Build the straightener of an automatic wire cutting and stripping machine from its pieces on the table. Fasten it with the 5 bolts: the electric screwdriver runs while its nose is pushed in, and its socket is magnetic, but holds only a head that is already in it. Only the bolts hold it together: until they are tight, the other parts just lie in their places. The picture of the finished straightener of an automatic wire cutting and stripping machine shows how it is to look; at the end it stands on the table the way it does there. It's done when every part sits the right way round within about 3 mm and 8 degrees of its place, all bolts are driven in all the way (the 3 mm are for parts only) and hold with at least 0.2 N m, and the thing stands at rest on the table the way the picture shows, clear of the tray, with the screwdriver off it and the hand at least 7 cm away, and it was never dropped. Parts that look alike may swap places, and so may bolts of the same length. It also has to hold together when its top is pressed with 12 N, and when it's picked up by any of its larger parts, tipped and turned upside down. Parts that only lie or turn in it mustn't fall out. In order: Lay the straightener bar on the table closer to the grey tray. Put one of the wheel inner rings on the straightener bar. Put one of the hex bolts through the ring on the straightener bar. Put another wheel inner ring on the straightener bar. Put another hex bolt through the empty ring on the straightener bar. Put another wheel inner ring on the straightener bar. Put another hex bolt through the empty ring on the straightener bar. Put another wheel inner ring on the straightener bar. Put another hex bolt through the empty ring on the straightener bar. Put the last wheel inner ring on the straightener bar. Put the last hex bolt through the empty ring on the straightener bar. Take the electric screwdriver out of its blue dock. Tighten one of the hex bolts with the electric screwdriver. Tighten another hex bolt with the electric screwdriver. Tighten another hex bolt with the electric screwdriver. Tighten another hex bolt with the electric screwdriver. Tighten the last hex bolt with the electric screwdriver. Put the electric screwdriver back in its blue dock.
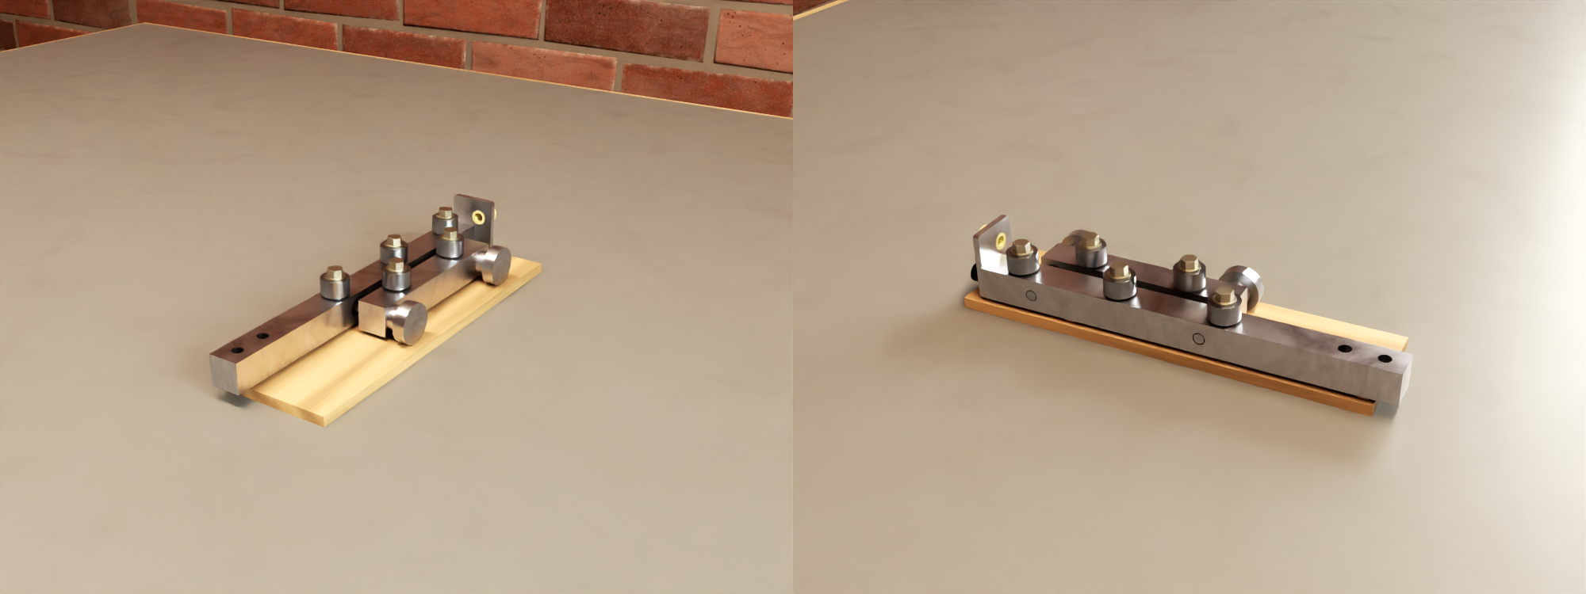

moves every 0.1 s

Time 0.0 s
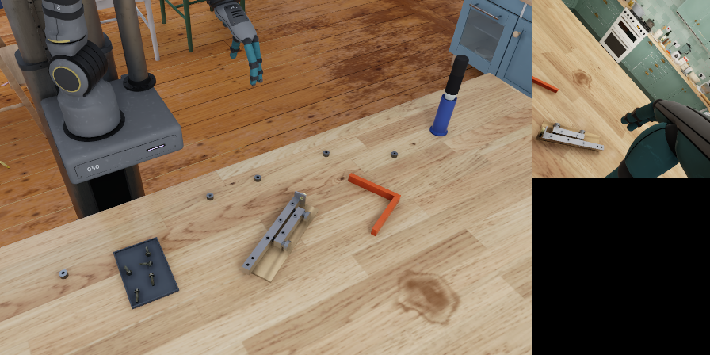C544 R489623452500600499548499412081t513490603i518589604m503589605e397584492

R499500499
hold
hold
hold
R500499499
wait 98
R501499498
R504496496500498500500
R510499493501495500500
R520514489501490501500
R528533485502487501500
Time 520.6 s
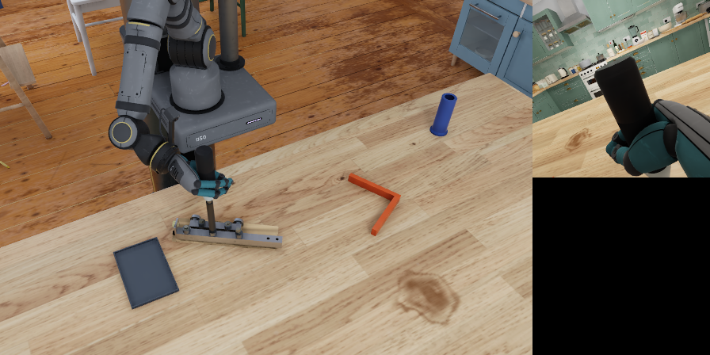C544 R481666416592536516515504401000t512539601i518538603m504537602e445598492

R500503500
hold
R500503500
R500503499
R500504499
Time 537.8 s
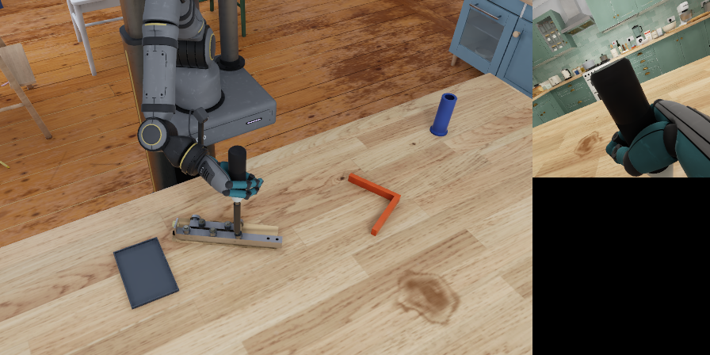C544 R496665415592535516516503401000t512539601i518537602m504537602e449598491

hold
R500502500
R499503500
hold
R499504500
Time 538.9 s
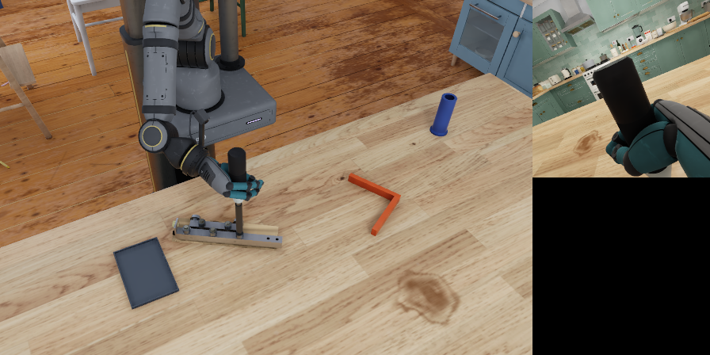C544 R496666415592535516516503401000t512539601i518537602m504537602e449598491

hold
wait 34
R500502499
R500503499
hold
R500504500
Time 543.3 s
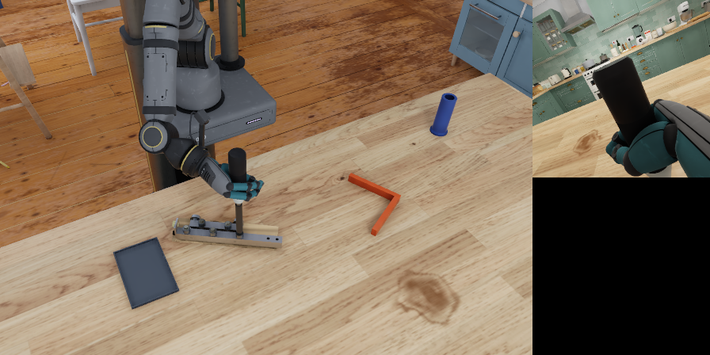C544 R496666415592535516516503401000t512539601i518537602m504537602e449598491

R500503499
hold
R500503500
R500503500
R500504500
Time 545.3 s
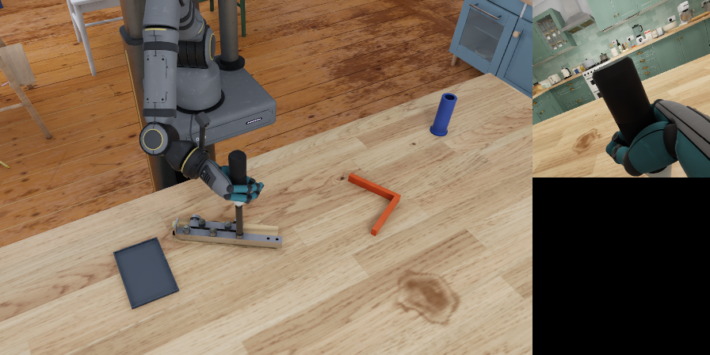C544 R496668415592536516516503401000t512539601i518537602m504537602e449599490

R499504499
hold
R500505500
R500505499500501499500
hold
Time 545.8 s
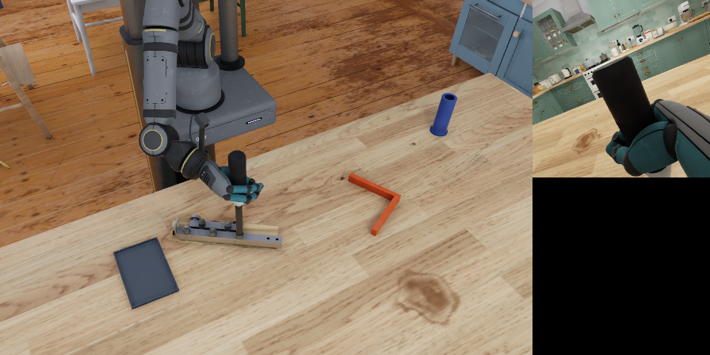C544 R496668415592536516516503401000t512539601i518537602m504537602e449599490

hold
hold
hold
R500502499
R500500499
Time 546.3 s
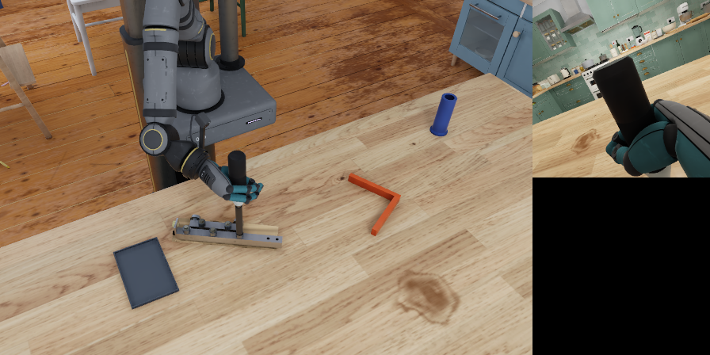C544 R496668415592536516516503401000t512539601i518537602m504537602e449599490

R500498499
R500497500
R500496500
R500495500
R500494499
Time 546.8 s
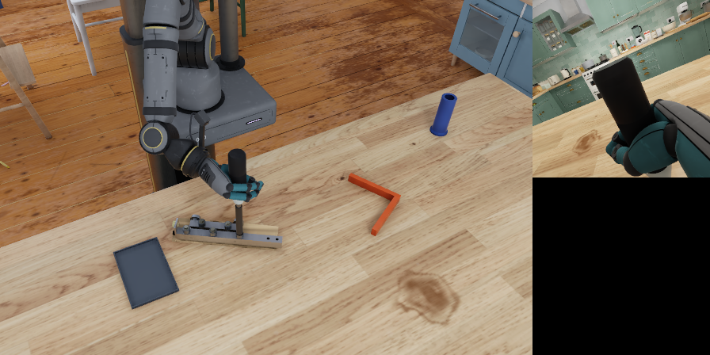C544 R496667415592535516516503401000t512539601i518537602m504537602e449598491

R500493499
hold
hold
hold
hold
hold
hold
hold
hold
hold
hold
hold
hold
hold
hold
Rt512523486
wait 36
R500499500
R503494503500499500500
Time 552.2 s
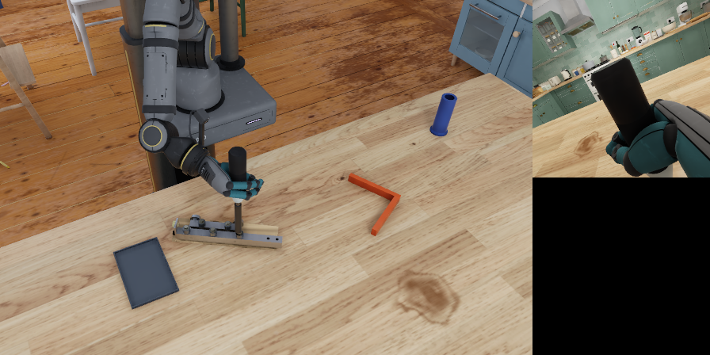C544 R496665415593534516516503401000t512539601i518537602m504537602e449598491

R508487507500498500500
R520481516500496500500
R532479525500494501500
R542480535500491501500
R549481540500490500500
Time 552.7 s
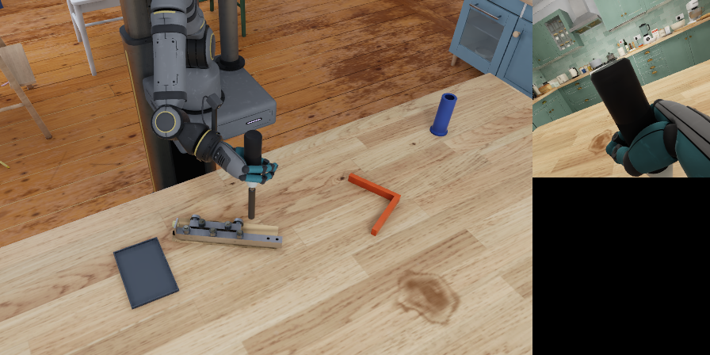C544 R505659422591535521522503402000t512539601i518537602m504537602e451594498

R552484543501489500500
R554485545501489500500
R555486545500489500500
R555487545500489500500
R555488544500489500500
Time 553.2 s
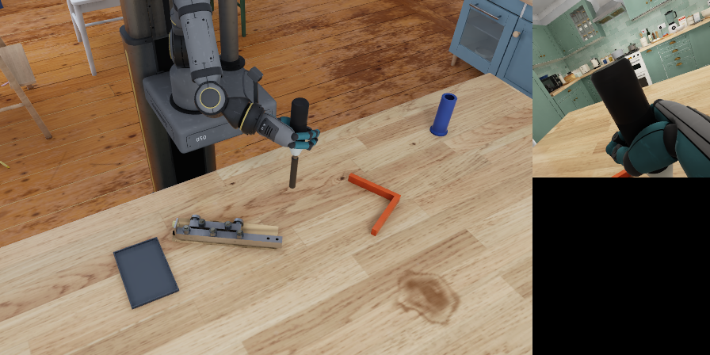C544 R526653441587534535536503407000t512539601i518537602m504537602e456591507

R555489544500489500500
R555489544500489500500
R555489545500489500500
R555489546500489500500
R555490546501489500500
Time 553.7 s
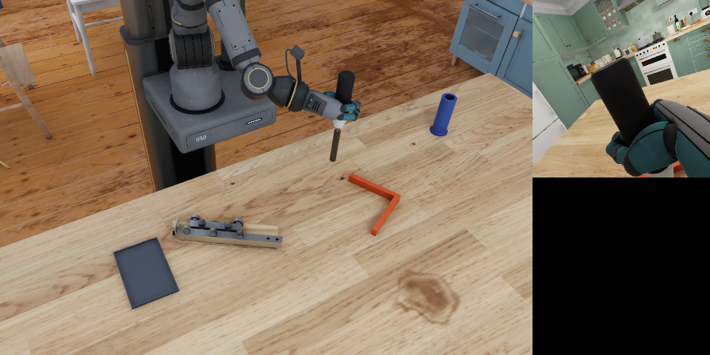C544 R547650458582534547549503413000t512539601i518537602m504537602e459590511

R556490545501489500500
R556491545500490500500
R556491544500490500500
R556492544500490500500
R556492544500489500500
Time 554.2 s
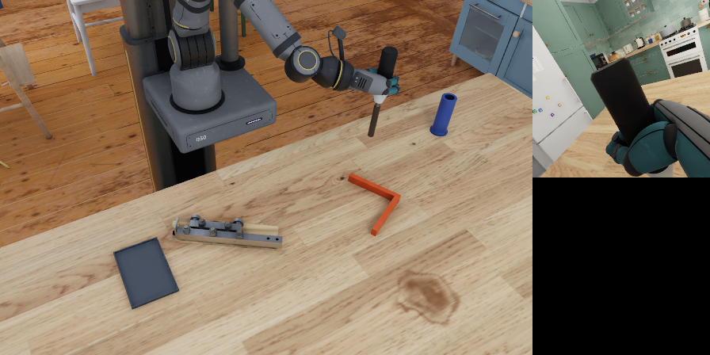C544 R572646479573533560562504422000t512539601i518537602m504537602e465591509

R555492544500489499500
R555492545500489499500
R555493545500490499500
R555493545500490500500
R555493544500490500500
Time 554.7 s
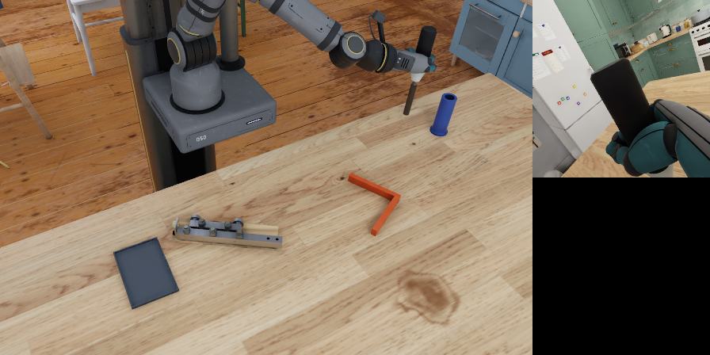C544 R595643498563532571574504433000t512539601i518537602m504537602e476597502

R555493544500490500500
R555494544500490499500
R552496542500490499500
R548498538500491499500
R538502529500493500500
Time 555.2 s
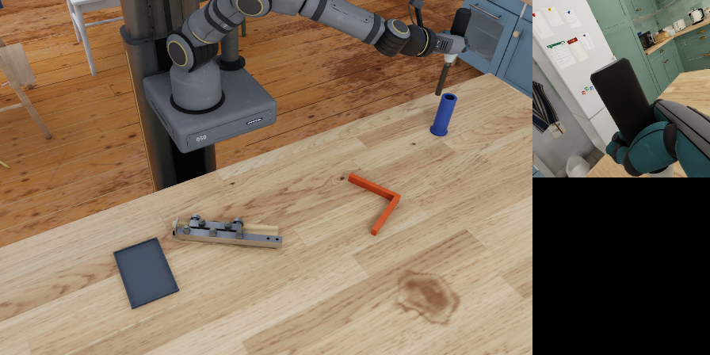C544 R614641515552532579583504444000t512539601i518537602m504537602e494608502

R526505520
R514505510499498500500
R506503504
hold
hold
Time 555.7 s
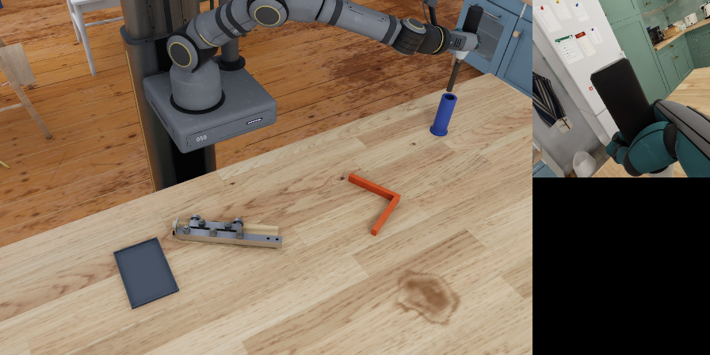C544 R623643522548532582586504448000t512539601i518537602m504537602e501614504

hold
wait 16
R501502498500500500500
R503506497
R504511497501500500500
R503514498
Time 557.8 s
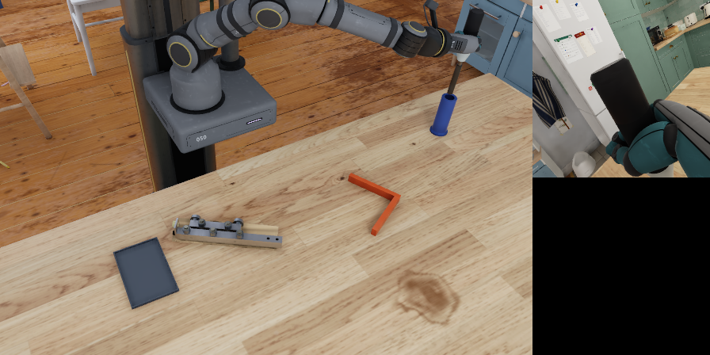C544 R625645522548532582586504448000t512539601i518537602m504537602e502616504

R501516498
R500518499
R499523499
R499530499
R499535499
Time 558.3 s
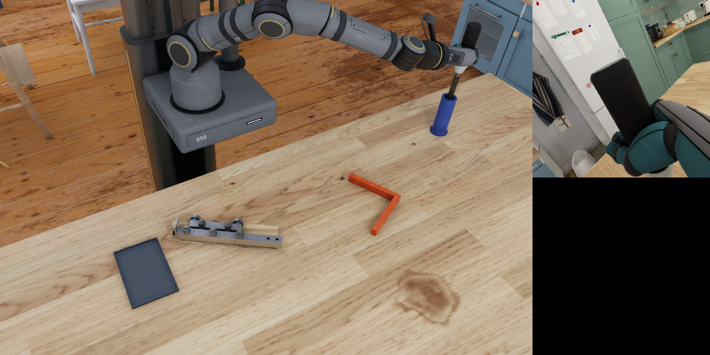C544 R625654522548531582585504448000t512539601i518537602m504537602e503620501

R499535499
R499532499
R499529499
R499525499
R498521500
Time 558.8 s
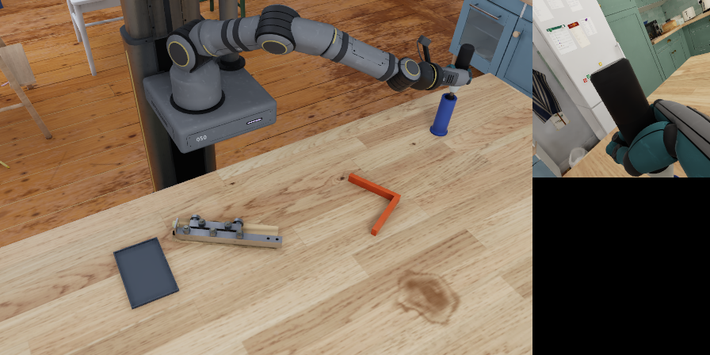C544 R625667521548531582586504448000t512539601i518537602m504537602e505628496

R498515500
hold
hold
hold
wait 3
R499500500
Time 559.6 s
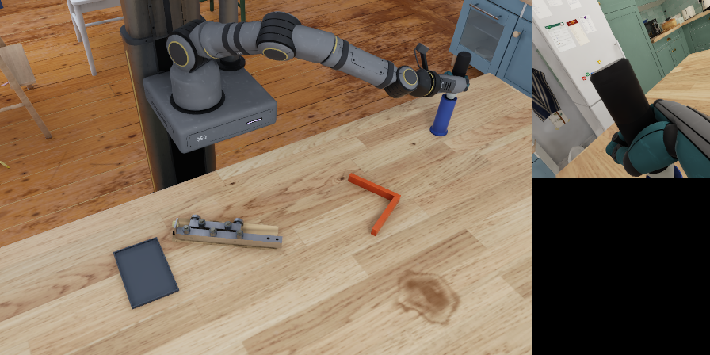C544 R625672522548531582586504448000t512539601i518537602m504537602e506630495

R499502500
R499504500
R499505500
R499505499
R499504499
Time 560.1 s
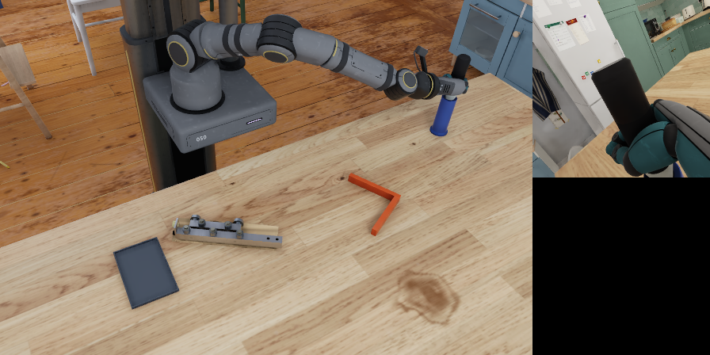C544 R625674522548531582586504448000t512539601i518537602m504537602e506631495

R499504499
R499504499
R499504499
R499504499
R500499499
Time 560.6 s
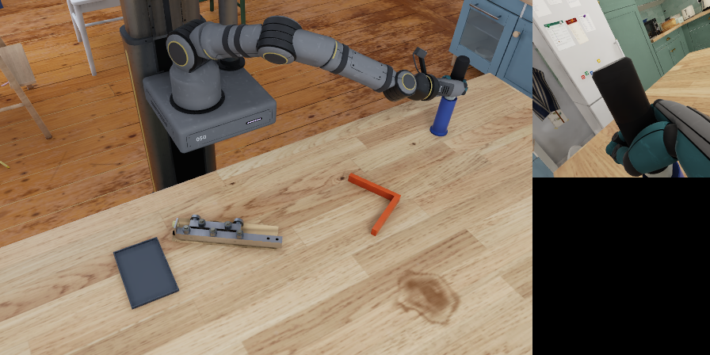C544 R625675522548531582585504448000t512539601i517537602m504537602e506632495

hold
hold
hold
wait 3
R499500498500499499500t510520489i497478484m500494497
Rt504509497i498490495m500498499
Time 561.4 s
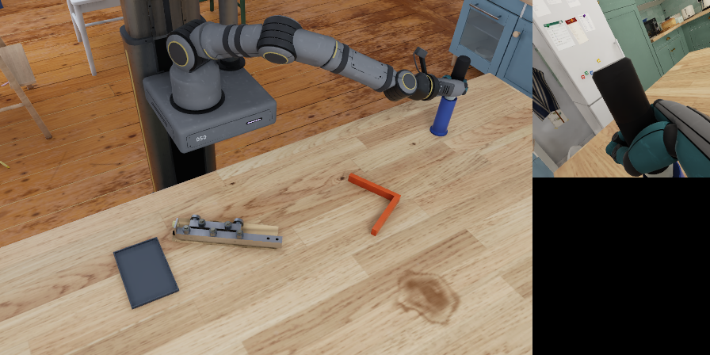C544 R625675522548531582585504448000t512539601i518537602m504537602e506632495

Rt500499500i500501500m500501500
hold
Rt500498500i499499499m500502500
Rt500498500i499499498m500503500
Rt500495501i500502499m500506501
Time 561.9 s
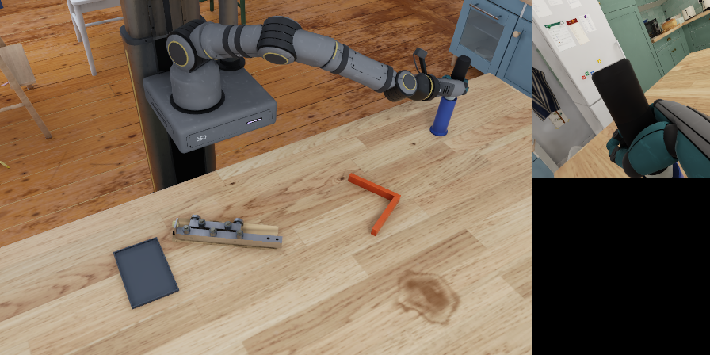C544 R625674522548531582586504448000t513538600i518542604m504538601e506632495

R499500499t500484503i501513500m500515502
Rt500472504i501520501m500518503
Rt500464502i499523502m500525503
Ri499522501m500524502
Rt500481500i499520501m500521502
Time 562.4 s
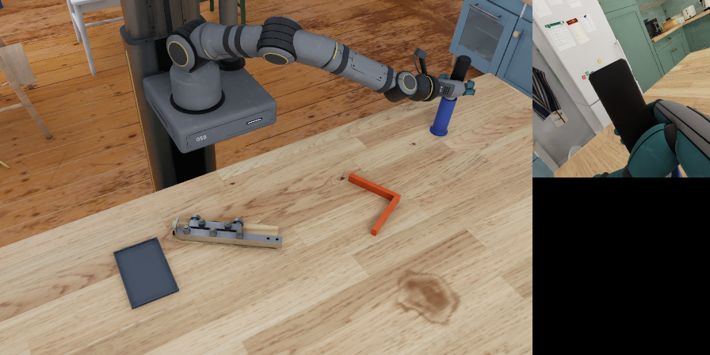C544 R625675522548531582586504449047t513505604i518566605m504564605e506633495

Rt500486499i499519500m500522500
Rt500491500i500514500m500516500
Rt500496500
Rt500499500
R499499499
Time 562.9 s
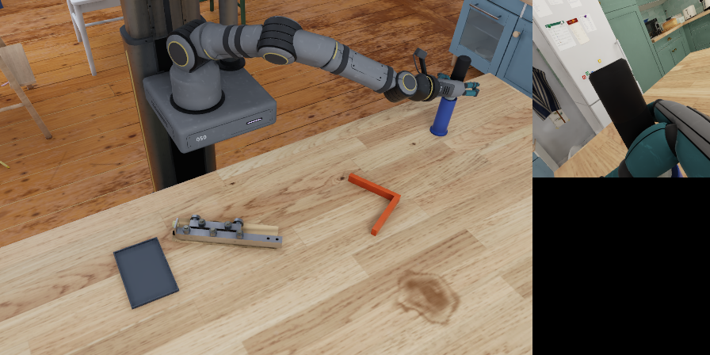C544 R625675522548531582586504449081t513492604i518586605m504586606e506632495

R496499495
R492499488
R485499477
R479498467
R475496459
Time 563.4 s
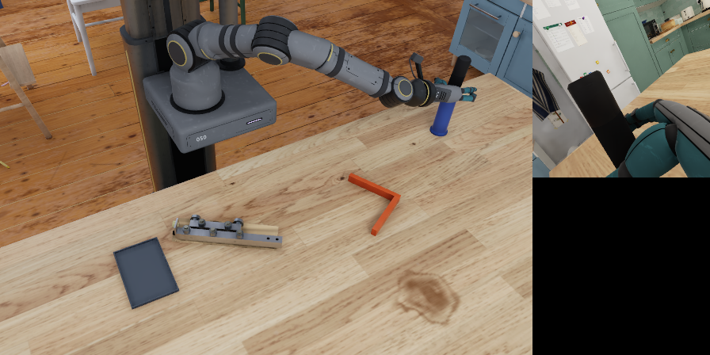C544 R621674514548531582586503449081t513492604i518586605m504586606e503631491

R472493455
R473489455
R474485457
R479485465
R484487474
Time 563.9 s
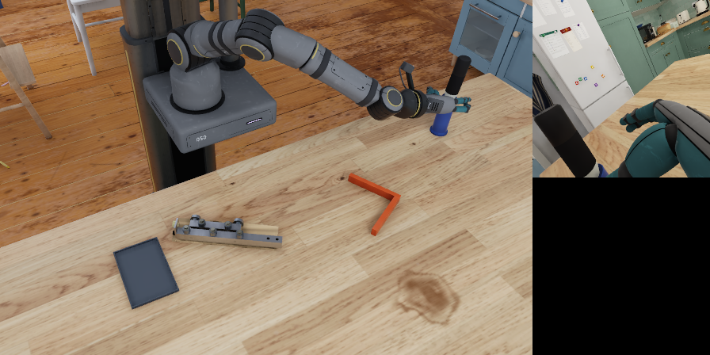C544 R612670499548531582586503449081t513492604i518586605m504586606e495625486

R490492485
hold
hold
hold
R499499499
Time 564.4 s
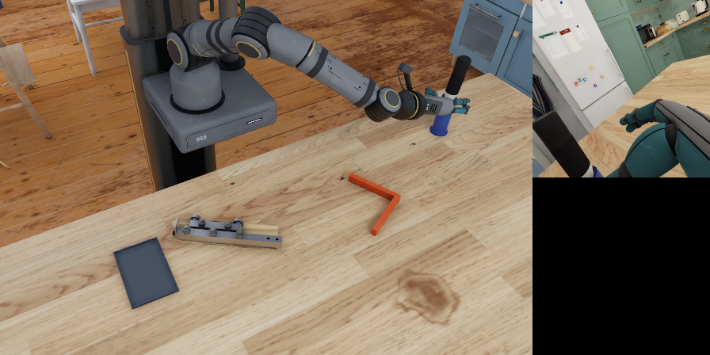C544 R609669495548531582586504449081t513492604i518586605m504586606e494623485

hold
hold
hold
hold
hold
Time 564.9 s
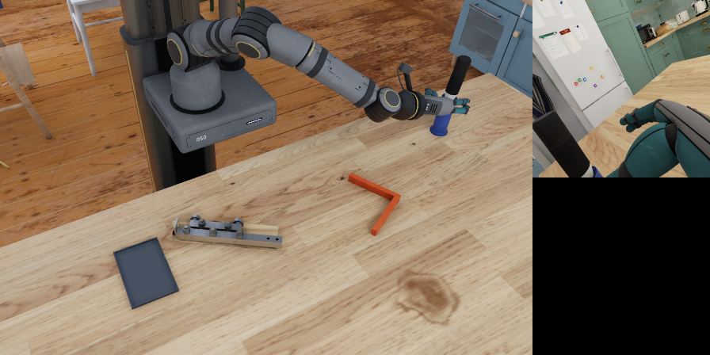C544 R609669495548531582586504449081t513492604i518586605m504586606e494623485

done
